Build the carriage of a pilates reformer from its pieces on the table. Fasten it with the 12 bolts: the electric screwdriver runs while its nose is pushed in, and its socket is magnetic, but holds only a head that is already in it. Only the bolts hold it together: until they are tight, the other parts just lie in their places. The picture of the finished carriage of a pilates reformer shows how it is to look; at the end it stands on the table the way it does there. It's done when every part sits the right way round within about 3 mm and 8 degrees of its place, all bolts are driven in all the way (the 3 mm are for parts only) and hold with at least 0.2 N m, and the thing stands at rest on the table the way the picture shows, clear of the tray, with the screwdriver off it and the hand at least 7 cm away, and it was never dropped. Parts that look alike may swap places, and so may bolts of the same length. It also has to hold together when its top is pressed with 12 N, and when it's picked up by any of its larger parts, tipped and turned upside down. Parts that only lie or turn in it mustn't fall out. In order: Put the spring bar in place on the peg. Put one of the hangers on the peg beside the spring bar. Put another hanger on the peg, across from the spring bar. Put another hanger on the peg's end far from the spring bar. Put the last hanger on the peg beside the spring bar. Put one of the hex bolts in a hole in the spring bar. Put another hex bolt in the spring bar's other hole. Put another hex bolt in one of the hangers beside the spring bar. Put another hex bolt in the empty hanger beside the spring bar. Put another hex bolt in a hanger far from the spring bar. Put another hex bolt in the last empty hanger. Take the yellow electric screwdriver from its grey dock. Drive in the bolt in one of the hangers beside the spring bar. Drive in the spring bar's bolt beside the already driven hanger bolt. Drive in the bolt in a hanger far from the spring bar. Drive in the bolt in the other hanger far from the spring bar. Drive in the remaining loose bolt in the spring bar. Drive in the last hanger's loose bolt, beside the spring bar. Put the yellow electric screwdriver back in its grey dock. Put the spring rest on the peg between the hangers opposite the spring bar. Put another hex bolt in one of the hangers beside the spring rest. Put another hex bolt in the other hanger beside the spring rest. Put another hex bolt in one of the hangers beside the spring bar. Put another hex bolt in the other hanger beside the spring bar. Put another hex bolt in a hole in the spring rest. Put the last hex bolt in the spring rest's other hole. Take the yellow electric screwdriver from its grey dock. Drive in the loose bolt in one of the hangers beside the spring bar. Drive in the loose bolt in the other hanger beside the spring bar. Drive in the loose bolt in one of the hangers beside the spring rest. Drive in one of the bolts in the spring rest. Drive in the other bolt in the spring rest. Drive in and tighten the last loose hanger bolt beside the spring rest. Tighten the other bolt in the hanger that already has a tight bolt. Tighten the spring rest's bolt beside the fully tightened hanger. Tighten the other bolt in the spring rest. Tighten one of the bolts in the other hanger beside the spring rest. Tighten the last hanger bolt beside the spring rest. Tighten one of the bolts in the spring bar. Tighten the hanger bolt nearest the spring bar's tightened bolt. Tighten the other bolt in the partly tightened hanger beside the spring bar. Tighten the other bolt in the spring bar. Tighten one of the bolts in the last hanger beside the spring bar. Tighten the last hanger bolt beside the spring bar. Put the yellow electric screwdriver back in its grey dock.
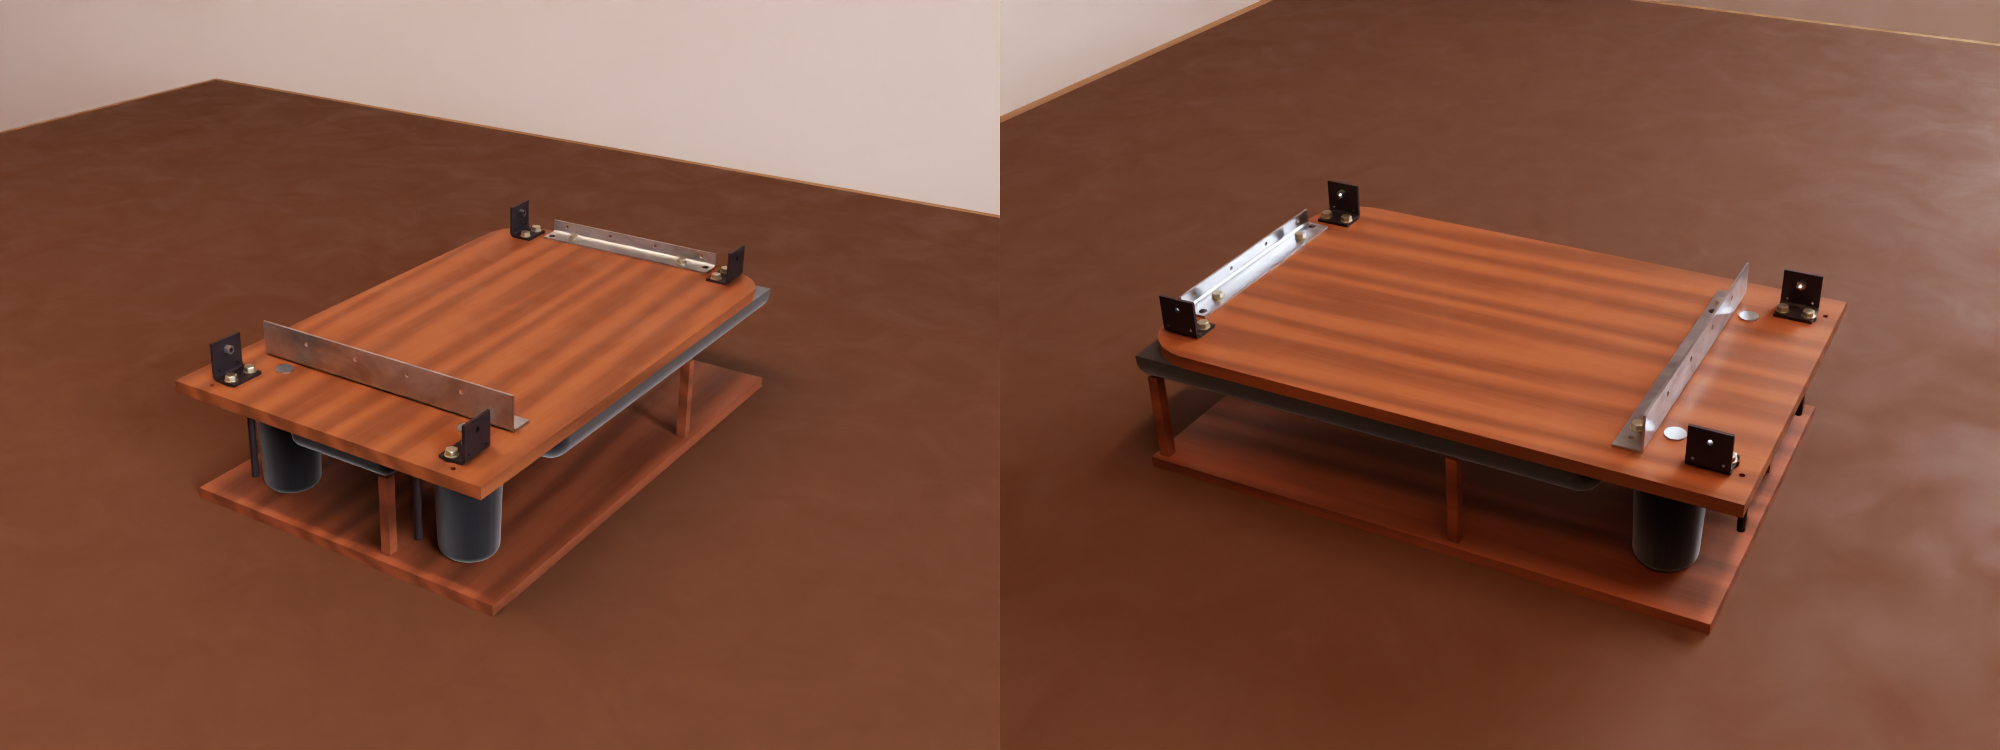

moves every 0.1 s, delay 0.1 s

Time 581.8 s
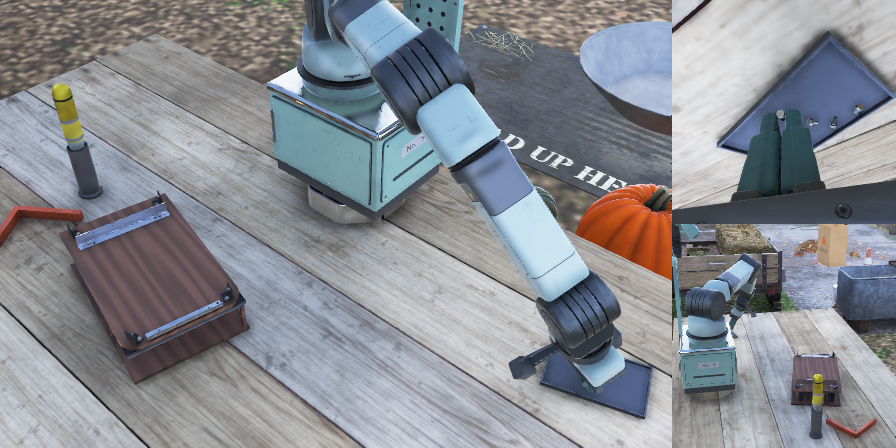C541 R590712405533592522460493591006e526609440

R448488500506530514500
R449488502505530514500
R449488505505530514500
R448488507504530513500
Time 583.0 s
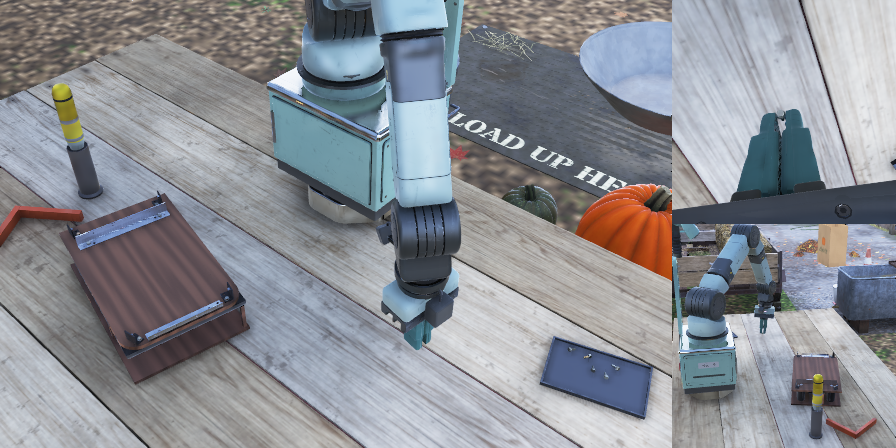C541 R527699413502600509582493556006e518572453

R451492519496532510500
R452492520495531510500
R452493520494531509500
R452493521493531509500
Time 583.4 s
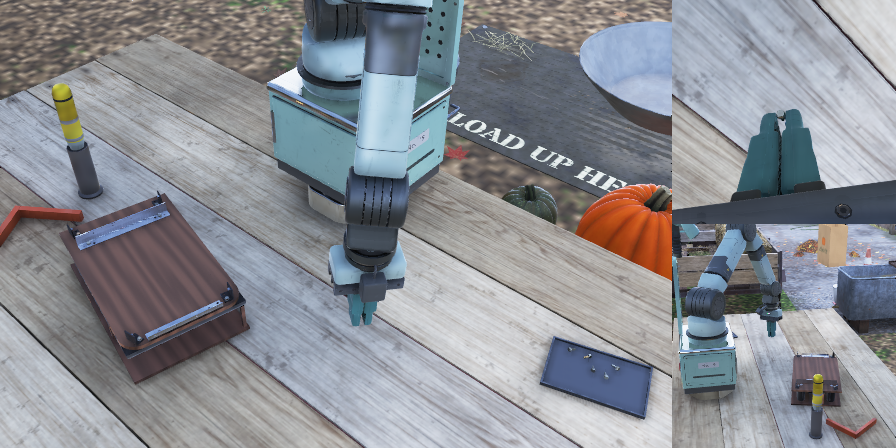C541 R506696421491599505599508514006e519566459

R451493524492532509500
R453493524491531508500
R451494525490531508500
R450496524490531507500
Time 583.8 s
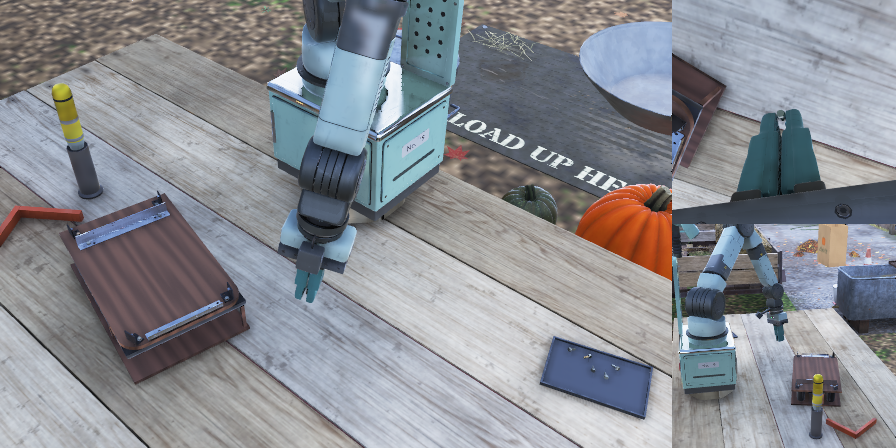C541 R486693430481598500593519469006e519562462

R450498525489531507500
R452500526488531507500
R454503527487530506500
R455506528486529506500
